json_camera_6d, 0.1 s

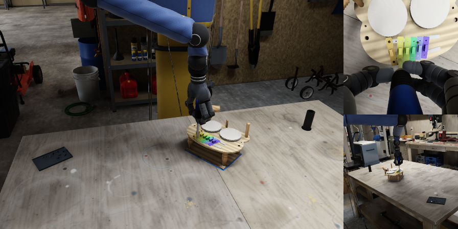R 115 22 1186, 6 86 50, 54 39 -74, 14, tips 0 -21 158, 15 12 159, -15 19 160. Base. Camera 793, 0 -87 -50
{"arm": {"position": [0.115, 0.022, 1.186], "rotation": [0.837, -0.318, 0.446, 0.544, 0.391, -0.742], "gripper": 0.014, "thumb": [0.000, -0.021, 0.158], "index": [0.015, 0.012, 0.159], "middle": [-0.015, 0.019, 0.160]}, "base": [0.000, 0.000, 0.000]}

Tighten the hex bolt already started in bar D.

{"arm": {"position": [0.114, 0.025, 1.187], "rotation": [0.840, -0.313, 0.443, 0.539, 0.392, -0.746], "gripper": 0.000, "thumb": [0.000, -0.003, 0.147], "index": [0.015, 0.001, 0.152], "middle": [-0.015, 0.003, 0.152]}, "base": [0.000, 0.000, 0.000]}
